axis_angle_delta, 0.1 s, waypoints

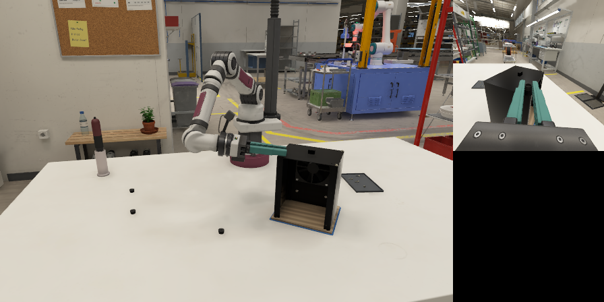R 461 -41 211, 31 95 -9, 95 -31 0, 15. Camera 1206 -345 497, -92 19 -34, 20 98 -1

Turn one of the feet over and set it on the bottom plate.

position: 0.1 0.1 -0.5; rotation: 0.15 0.98 -0.14 0.3; gripper: 0.0
